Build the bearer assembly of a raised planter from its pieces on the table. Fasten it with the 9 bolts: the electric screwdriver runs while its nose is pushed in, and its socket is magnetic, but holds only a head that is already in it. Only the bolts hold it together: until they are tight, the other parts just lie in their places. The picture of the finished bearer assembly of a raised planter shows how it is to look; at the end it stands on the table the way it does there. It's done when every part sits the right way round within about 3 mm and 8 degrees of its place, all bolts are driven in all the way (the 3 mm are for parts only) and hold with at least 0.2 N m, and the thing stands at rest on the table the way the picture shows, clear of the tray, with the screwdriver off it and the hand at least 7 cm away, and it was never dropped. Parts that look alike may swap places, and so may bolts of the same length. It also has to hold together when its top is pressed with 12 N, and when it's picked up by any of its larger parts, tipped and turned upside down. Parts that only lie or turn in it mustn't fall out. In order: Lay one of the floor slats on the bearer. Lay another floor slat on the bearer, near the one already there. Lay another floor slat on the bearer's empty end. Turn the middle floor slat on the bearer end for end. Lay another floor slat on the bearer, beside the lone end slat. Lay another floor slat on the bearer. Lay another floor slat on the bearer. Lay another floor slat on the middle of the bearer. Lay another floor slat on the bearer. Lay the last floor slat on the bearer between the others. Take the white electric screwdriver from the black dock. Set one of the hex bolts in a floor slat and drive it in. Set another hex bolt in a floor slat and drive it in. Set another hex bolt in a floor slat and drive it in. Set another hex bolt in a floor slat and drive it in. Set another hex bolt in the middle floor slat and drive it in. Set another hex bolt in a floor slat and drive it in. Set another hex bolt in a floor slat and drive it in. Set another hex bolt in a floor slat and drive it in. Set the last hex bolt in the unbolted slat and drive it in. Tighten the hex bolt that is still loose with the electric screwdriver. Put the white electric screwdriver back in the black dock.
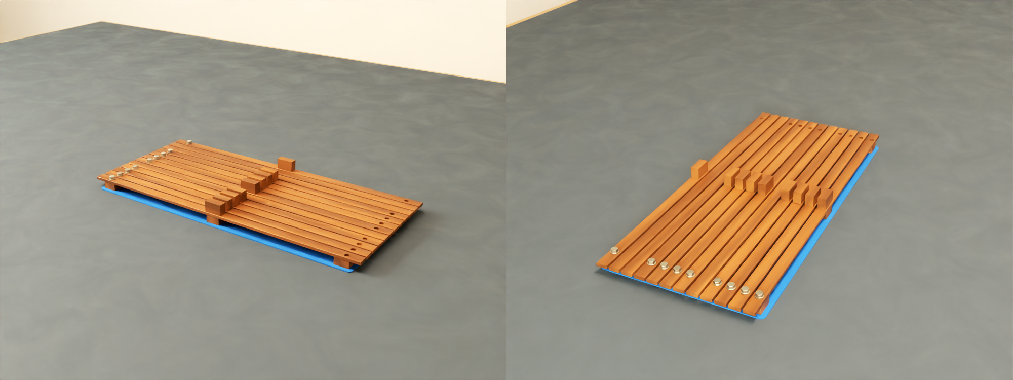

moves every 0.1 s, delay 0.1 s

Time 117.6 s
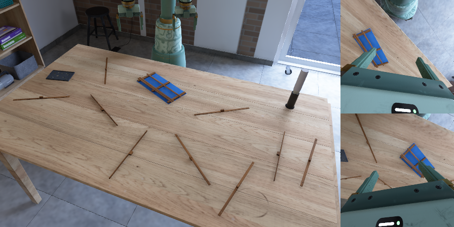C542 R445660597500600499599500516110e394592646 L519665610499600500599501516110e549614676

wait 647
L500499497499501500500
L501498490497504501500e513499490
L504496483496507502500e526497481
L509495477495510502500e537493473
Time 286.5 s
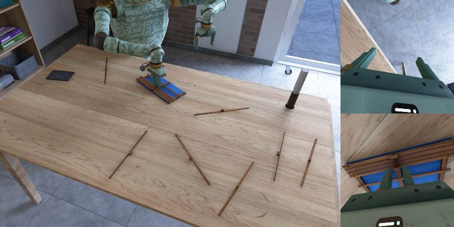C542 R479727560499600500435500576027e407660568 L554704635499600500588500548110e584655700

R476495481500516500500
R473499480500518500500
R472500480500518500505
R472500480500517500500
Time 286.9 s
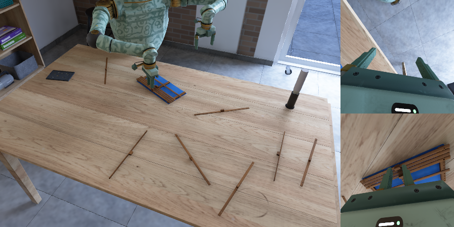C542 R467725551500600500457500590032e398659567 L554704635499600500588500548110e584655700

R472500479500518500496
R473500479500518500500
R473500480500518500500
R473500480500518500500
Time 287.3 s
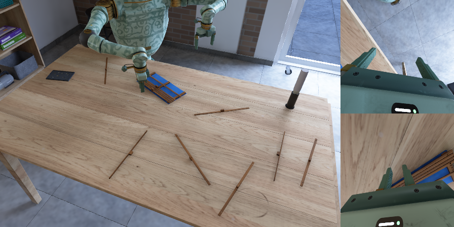C542 R457725543500600500479500598028e390658568 L554704635499600500588500548110e584655700

R473500480500518500500
R472500480499518501500
R472499480499517501505
R473499480500517500500
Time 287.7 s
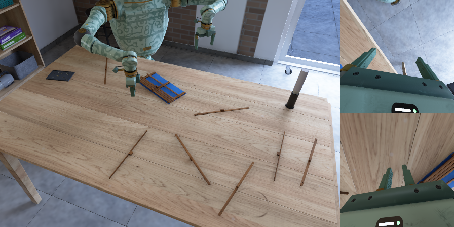C542 R446725534499600500506500600029e383657569 L554704635499600500588500548110e584655700

R473499480500518500497
R473500480500518500500
R472500480499518500500e491496502
R472500480499518500500
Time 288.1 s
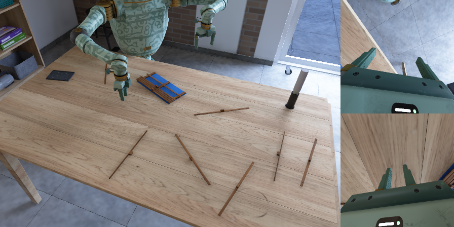C542 R433725524500600500535500594031e379657570 L554704635499600500588500548110e584655700

R473499479500518500500
R473500480500518500500
R473500480499517500504
R473500480499517500500
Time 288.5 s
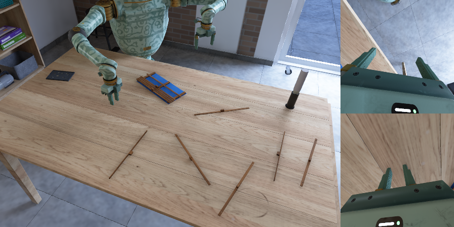C542 R423725516500600500556500583031e377657571 L554704635499600500588500548110e584655700

R474500481500517500497
R478500484500514500500
R484500488499510501500
R491499494499506501500
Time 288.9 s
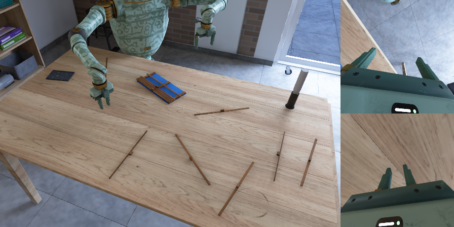C542 R412725508500600500574500567032e378658570 L554704635499600500588500548110e584655700

hold
hold
hold
hold
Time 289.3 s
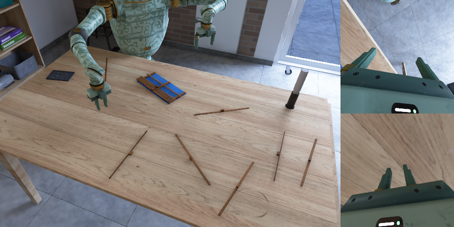C542 R411725507500600500575500566032e378657570 L554704635499600500588500548110e584655700

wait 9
B502501500
B504503501
B507505502
B510508502
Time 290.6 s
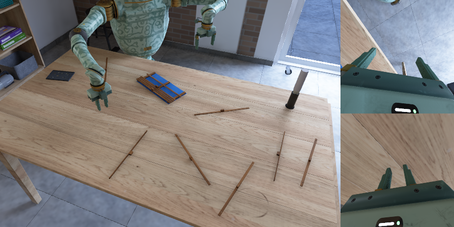C542 R413725506500600500575500566032e380657569 L556704634499600500588500548110e586655699

B512510503
B514511504
B517513504
B519514504
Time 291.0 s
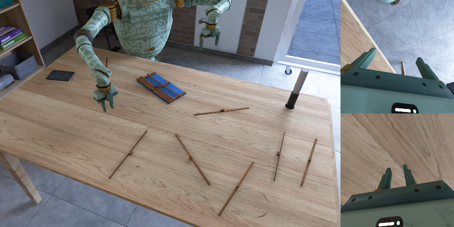C542 R424725502500600500574500567032e389657566 L565704632499600500587500549110e593655698

B520516505
B521517506
B523517506
B524518506
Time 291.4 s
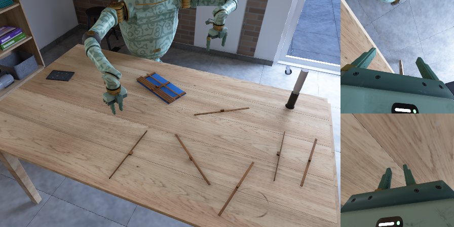C542 R436725498500600500573500568032e401657560 L575704630499600500586500551110e604655696

B524518505
B523518505
B523518506
B522517506
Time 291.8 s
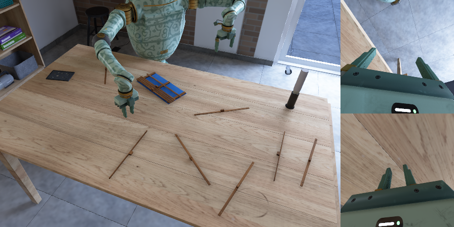C542 R451725493500600500572500569032e415657555 L588704627499600500585500552110e615655693

B521516505
B520516505
B518514504
B516512504
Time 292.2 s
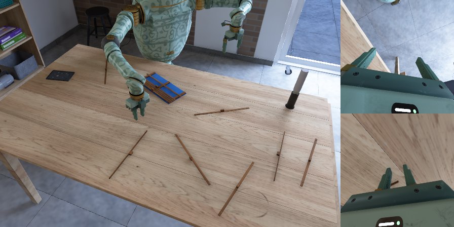C542 R465725488500600500571501570032e427657550 L600704624499600500585501553110e625655692

B514511504
B512509503
B509507502
B506505501
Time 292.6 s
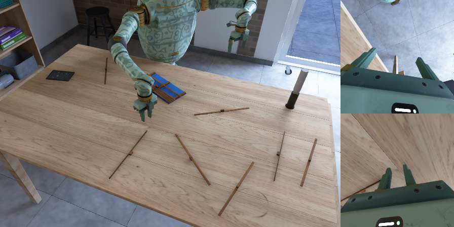C542 R472725486500600500571500571032e434657547 L606704623499600500584500554110e631655691

hold
B502501501
B503502501
B505503501
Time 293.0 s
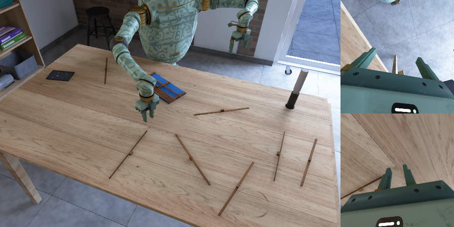C542 R473725486500600500570500571032e436657546 L607704623499600500584500554110e633655690

B507505502
B510507503
B513509503
B515510503
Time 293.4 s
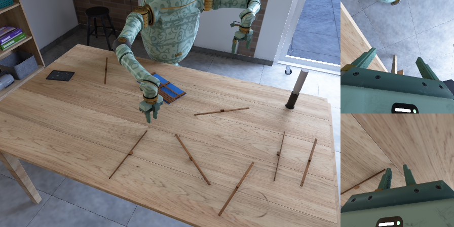C542 R480725484500600500570500571032e442657544 L612704622499600500584500555110e637655689

B517511504
B519513505
B520514505
B522515505
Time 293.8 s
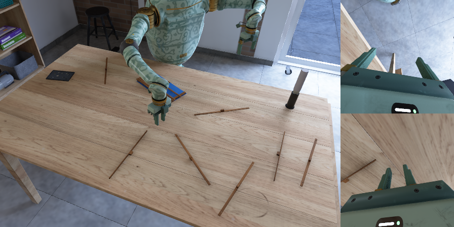C542 R493725479500600500569500573032e452657540 L623704620499600500583500556110e646655688

B523515505
B523516505
B523516506
B524516506
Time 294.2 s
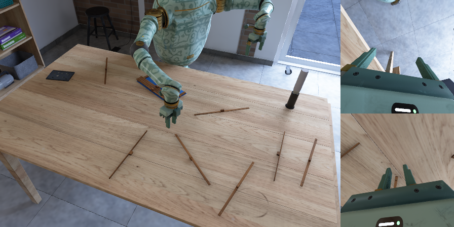C542 R507725475500600500568500574032e465657535 L635704617499600500582500557110e657655686

B523516506
B522515505
B522514505
B521514505
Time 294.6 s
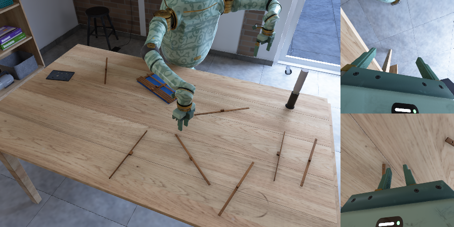C542 R519725471500600500567500575032e478657530 L645704615499600500581500559110e667655684

B518513504
B516511504
B515510504
B513509503
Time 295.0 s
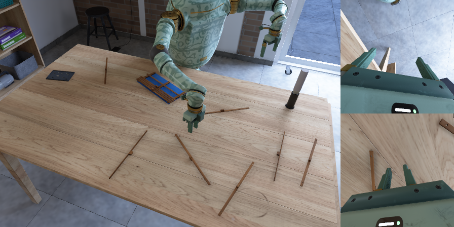C542 R530725468500600500566500575032e488657526 L654704614499600500580500560110e675655682

B510507502
B507505502
B504503501
hold
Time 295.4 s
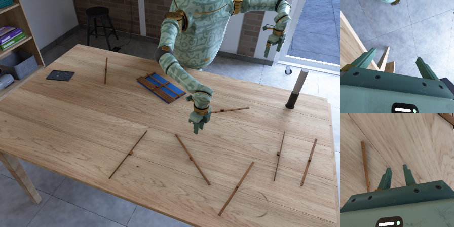C542 R535725467500600500565500576032e493657525 L658704613499600500580500560110e679655682

B502501500
B504502501
B506503502
B509505502
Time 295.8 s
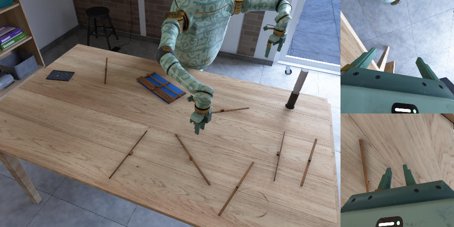C542 R537725466500600500565500576032e495657524 L660704613499600500580500560110e680655682

B511507502
B513508503
B516509504
B518510504
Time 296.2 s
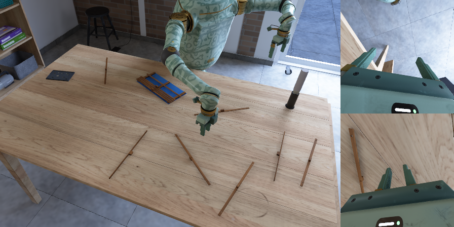C542 R546725463500600500564500577032e502657521 L667704611499600500579500561110e686655680

B520511504
B521512504
B522513505
B523514505
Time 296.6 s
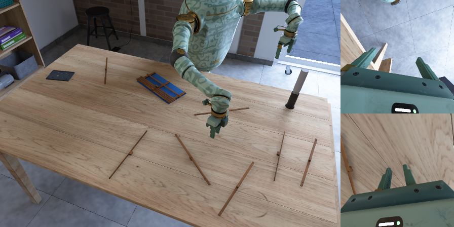C542 R558725459500600500563500577032e513657516 L677704609499600500578500562110e695655678

B523514505
B523514505
B524514506
B524514506
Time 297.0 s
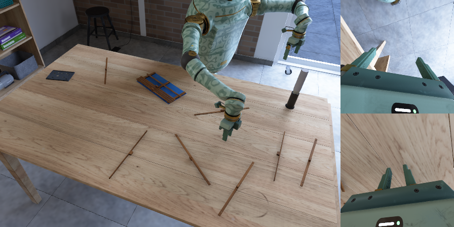C542 R570725455500600500562500578032e526657512 L687704607499600500578500563110e706655676

B523513505
B521513504
B520512504
B519511504
